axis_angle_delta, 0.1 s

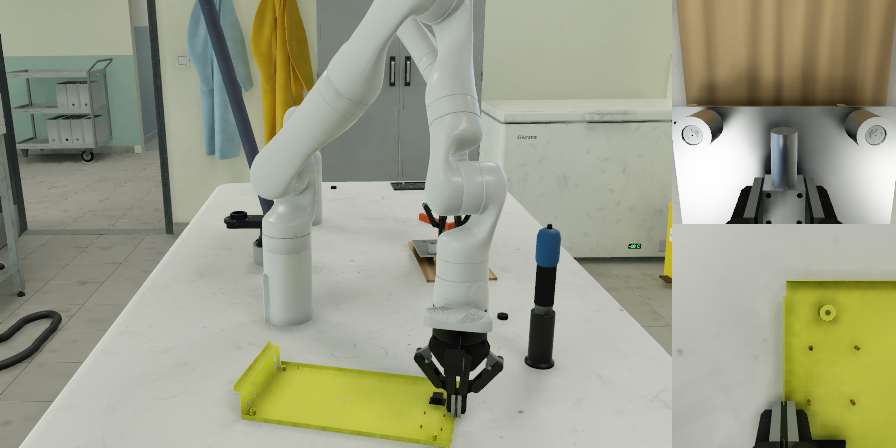R 325 -684 786, 0 0 -100, -97 24 0, 0. L 415 -3 825, 0 0 -100, -100 -7 0, 24. Camera 166 -1569 1303, -1 96 -28, 100 1 -1

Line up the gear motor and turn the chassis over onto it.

right position: 0.0 0.0 -0.1; rotation: 0.41 0.06 -0.91 0.3; gripper: 0.0
left position: 0.0 -0.1 0.0; rotation: -0.31 0.12 0.94 0.1; gripper: 0.0
